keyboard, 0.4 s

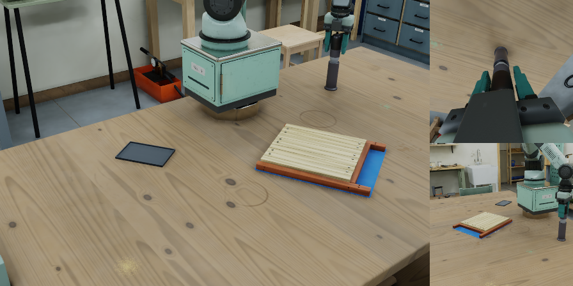R 430 625 1748, 0 100 0, -91 0 42, 48. Camera 778, 0 50 87, 100 0 0

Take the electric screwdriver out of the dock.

> f3
